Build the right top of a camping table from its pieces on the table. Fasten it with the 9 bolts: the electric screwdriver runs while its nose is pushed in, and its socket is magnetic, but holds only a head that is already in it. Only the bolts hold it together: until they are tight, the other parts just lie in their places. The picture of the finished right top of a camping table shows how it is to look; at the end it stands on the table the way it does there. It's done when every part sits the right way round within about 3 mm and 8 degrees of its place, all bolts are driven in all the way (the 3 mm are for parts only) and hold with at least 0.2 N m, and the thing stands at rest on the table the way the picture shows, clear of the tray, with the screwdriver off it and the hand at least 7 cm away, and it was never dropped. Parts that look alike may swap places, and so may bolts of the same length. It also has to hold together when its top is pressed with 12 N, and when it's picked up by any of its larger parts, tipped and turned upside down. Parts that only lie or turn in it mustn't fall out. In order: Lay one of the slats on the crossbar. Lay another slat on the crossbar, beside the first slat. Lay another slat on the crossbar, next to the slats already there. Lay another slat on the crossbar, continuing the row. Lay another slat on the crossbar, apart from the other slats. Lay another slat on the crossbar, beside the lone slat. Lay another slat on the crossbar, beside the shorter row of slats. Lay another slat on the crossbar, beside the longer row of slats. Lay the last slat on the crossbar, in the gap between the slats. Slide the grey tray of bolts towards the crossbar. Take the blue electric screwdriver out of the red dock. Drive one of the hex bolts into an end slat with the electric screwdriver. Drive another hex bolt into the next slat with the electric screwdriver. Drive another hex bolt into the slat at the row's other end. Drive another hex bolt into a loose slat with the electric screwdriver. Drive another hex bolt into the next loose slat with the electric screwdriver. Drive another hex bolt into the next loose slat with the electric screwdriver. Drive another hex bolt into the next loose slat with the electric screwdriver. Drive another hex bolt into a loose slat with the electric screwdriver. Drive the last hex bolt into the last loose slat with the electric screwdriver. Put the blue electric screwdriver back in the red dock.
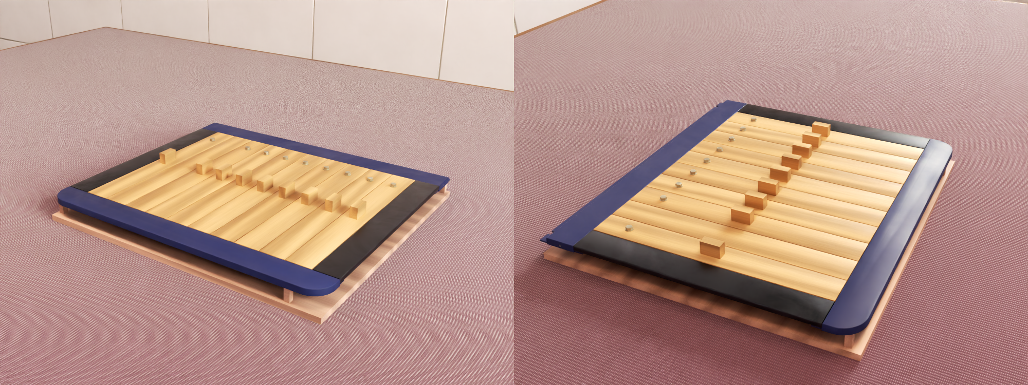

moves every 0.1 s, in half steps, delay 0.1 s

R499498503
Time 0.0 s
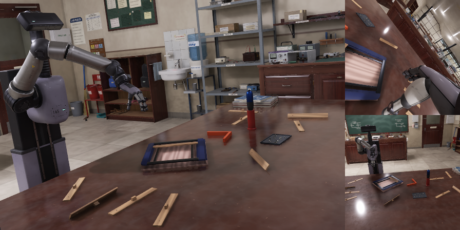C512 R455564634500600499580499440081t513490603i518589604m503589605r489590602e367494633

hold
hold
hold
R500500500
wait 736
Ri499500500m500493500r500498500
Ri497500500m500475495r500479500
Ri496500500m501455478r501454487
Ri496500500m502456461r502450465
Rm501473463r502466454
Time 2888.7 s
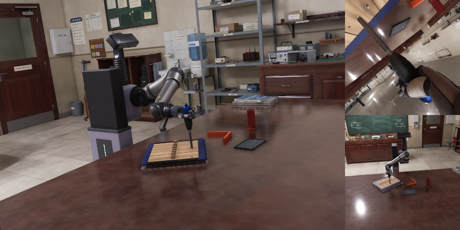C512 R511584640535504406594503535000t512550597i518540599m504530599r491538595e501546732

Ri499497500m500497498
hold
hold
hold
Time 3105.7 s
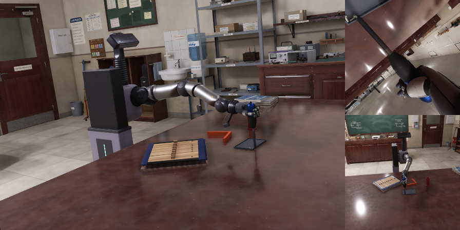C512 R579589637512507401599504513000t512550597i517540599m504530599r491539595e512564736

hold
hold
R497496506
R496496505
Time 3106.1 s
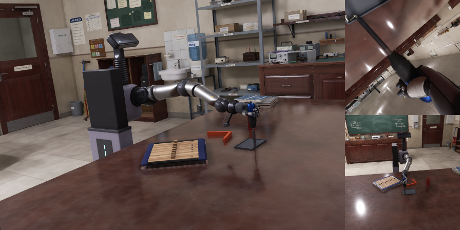C512 R579589637512507401599504513000t512550597i517540599m504530599r491539595e512564736

R494496506
hold
hold
R496496505
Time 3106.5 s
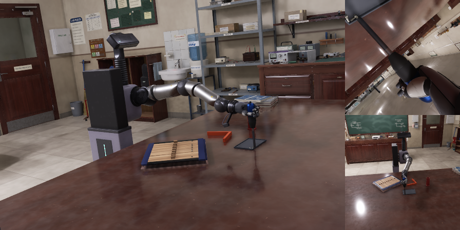C512 R579589637513507401599504513000t512550597i517540599m504530599r491539595e512563737

hold
R498496504
hold
hold
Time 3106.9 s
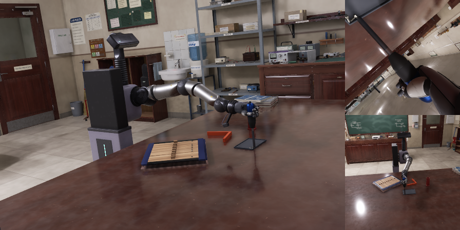C512 R578589637512507401599504513000t512550597i517540599m504530599r491539595e512563737

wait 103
R496498505
hold
R494496506
hold
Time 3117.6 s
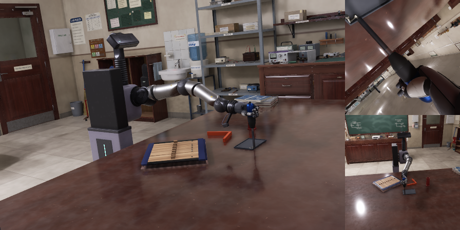C512 R578589637512507401599504513000t512550597i517540599m504530599r491539595e512563737

R499494505
R502494503
R502490503
R501488502
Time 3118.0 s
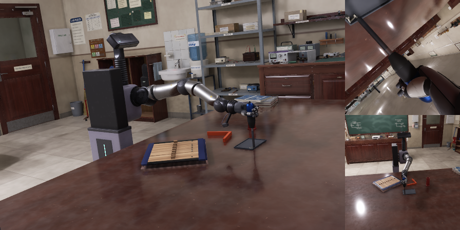C512 R578589637512507401599504513000t512550597i517540599m504530599r491539595e512562737

R499488503
hold
hold
hold
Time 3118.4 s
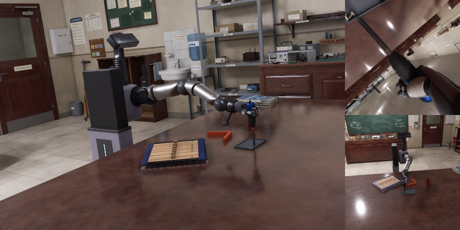C512 R578588637512507401599504513000t512550597i517540599m504530599r491539595e512562737

hold
R499496505
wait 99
R498490504
R498478504500500500500
R493460500494498501500
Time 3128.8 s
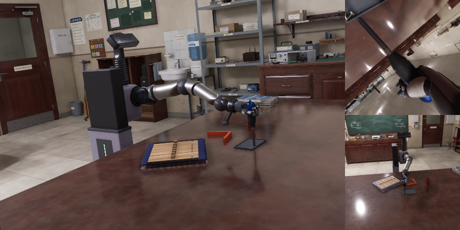C512 R578587637512507401599504513000t512550597i517540599m504530599r491539595e512562737

R484440496481492504500
R479426496472486507500
R482422501465480511500
R493428511466476517500
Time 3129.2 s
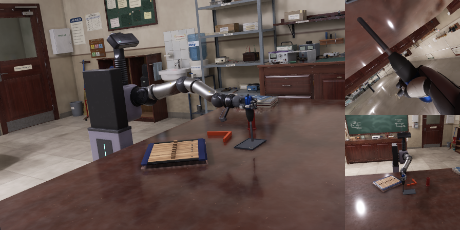C512 R576578636517497402598508517000t512550597i517540599m504530599r491539595e511559737

R506444527469472523500
R519464537475472528500
R528484548478472534500
R537500555483472538500
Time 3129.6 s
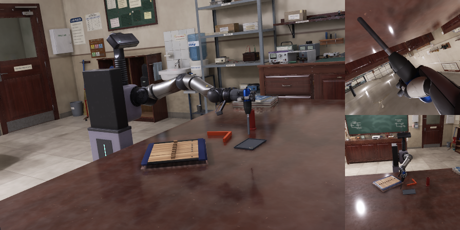C512 R578570639533484407593524529000t512550597i517540599m504530599r491539595e511556738

R539512559484472540500e513498518
R540520560486472540500
R540526560486472540500
R540530560486474540500
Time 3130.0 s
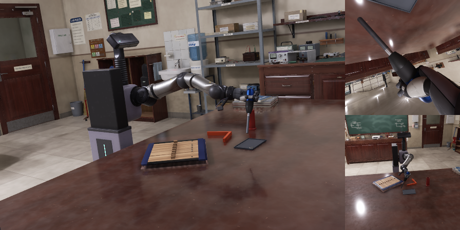C512 R585572648550484415580546539000t512550597i517540599m504530599r491539595e512554742

R537530560484474540500
R532530560482474541500
R528530560481472539500
R523530560478472538500
